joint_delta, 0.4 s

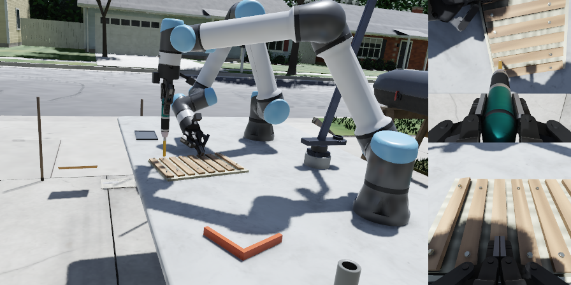R joints -5 22 133 133 34 62, 450 -119 37, -15 84 -52, 98 18 0, 0. L joints 33 33 68 103 91 33, 598 -85 207, 4 -1 -100, 0 100 -1, 29. Camera 846 1185 443, -31 -91 -26, -95 31 7

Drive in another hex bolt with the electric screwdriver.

R502506502515507509500 L486523453475499486490
